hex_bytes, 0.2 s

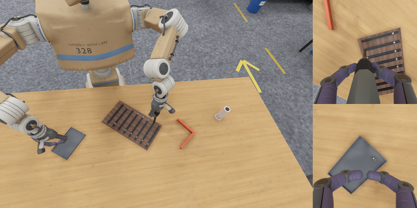R -385 822 210, 13 99 -6, -96 11 -25, 6, tips 0 -12 130, 0 11 131. L 89 717 359, 1 100 -1, -68 0 -74, 23, tips 0 19 145, 0 -20 146. Base. Camera 1637, 11 86 49, 99 -12 0

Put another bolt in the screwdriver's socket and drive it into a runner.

85C8BB869719829546F2E800800800800800800800800800800800800EFA800800800800800800800800800
